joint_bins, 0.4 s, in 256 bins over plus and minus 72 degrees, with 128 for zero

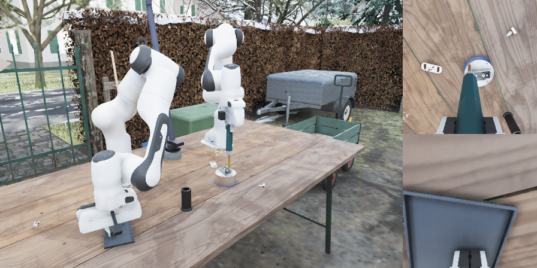R joints 29 41 -50 141 74 31 111, 417 -593 776, 0 0 -100, -26 -96 0, 2. L joints 35 -7 10 139 1 47 -70, 399 26 1014, 1 -1 -100, 92 -39 1, 28. Camera 1232 -954 1387, -69 66 -30, 69 72 0

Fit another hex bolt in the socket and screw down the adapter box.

129 127 127 129 127 128 129 16 128 128 128 128 128 128 128 1
